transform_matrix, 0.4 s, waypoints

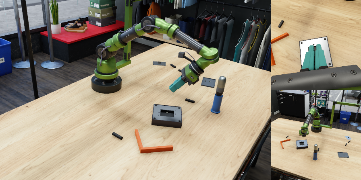R 429 -26 157, -55 -33 -77, -51 86 -1, 6. Camera 931 -1024 732, -51 72 -48, 80 60 5
matrix: -0.667 -0.507 -0.547 0.429 -0.383 0.862 -0.331 -0.026 0.639 -0.011 -0.769 0.157; gripper: 0.006

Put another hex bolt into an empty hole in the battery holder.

matrix: -0.875 -0.095 -0.474 0.430 -0.076 0.995 -0.060 -0.036 0.477 -0.016 -0.879 0.154; gripper: 0.000
